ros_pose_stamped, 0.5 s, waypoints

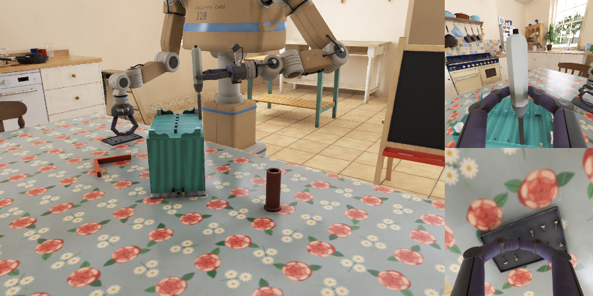R 373 -281 18, 0 0 -100, 88 -47 0, 0, tips 0 -7 129, 0 6 130. L 419 216 324, 79 -62 -7, -62 -79 -1, 23, tips 0 20 145, 0 -19 146. Base. Camera 1268 1015 494, -72 -61 -33, -64 77 -1
right_pose: {position: {x: 0.3729, y: -0.2810, z: 0.0178}, orientation: {x: 0.857, y: 0.515, z: 0.000, w: 0.000}}
right_gripper: {position: 0.0000}
right_thumb: {thumb_x: 0.0000, thumb_y: -0.0073, thumb_z: 0.1294}
right_index: {index_x: 0.0000, index_y: 0.0061, index_z: 0.1301}
left_pose: {position: {x: 0.4193, y: 0.2157, z: 0.3235}, orientation: {x: 0.691, y: -0.241, z: 0.645, w: 0.220}}
left_gripper: {position: 0.0231}
left_thumb: {thumb_x: 0.0000, thumb_y: 0.0205, thumb_z: 0.1450}
left_index: {index_x: 0.0000, index_y: -0.0193, index_z: 0.1460}
base: {forward: 0.0000, left: 0.0000, turn_left: 0.000}

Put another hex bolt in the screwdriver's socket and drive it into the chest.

right_pose: {position: {x: 0.3799, y: -0.2454, z: 0.1246}, orientation: {x: 0.865, y: 0.496, z: 0.080, w: 0.006}}
right_gripper: {position: 0.0001}
right_thumb: {thumb_x: 0.0000, thumb_y: -0.0035, thumb_z: 0.1269}
right_index: {index_x: 0.0000, index_y: -0.0010, index_z: 0.1250}
left_pose: {position: {x: 0.4291, y: 0.2082, z: 0.3655}, orientation: {x: 0.695, y: -0.168, z: 0.663, w: 0.221}}
left_gripper: {position: 0.0084}
left_thumb: {thumb_x: 0.0000, thumb_y: -0.0062, thumb_z: 0.1323}
left_index: {index_x: 0.0000, index_y: 0.0191, index_z: 0.1257}
